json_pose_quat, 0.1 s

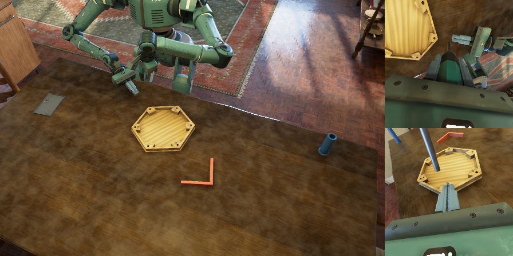R 379 44 110, 38 82 -43, 90 -43 -2, 2. L 406 125 276, -16 -31 -94, -47 -81 35, 34. Base. Camera 1259 703 1111, -59 -24 -77, -38 92 0
{"right": {"position": [0.379, 0.044, 0.110], "rotation": [0.290, -0.718, -0.448, -0.447], "gripper": 0.002}, "left": {"position": [0.406, 0.125, 0.276], "rotation": [0.172, 0.950, -0.257, -0.039], "gripper": 0.034}, "base": [0.000, 0.000, 0.000]}

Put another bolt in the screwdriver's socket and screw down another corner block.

{"right": {"position": [0.380, 0.054, 0.108], "rotation": [0.289, -0.713, -0.452, -0.452], "gripper": 0.000}, "left": {"position": [0.406, 0.125, 0.277], "rotation": [0.172, 0.950, -0.256, -0.039], "gripper": 0.000}}
